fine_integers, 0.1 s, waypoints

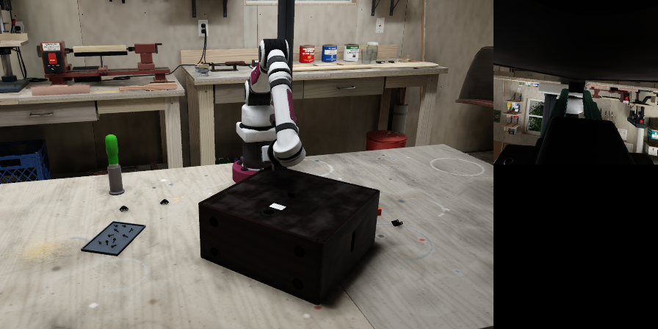R 250 -37 165, -92 12 -36, -12 -99 -2, 23. Camera 1333 -389 553, -91 24 -34, 26 97 0
24971,-3701,16508,-25209,1374,17176,2307

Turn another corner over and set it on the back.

25065,-3049,16013,-25266,1528,17497,49
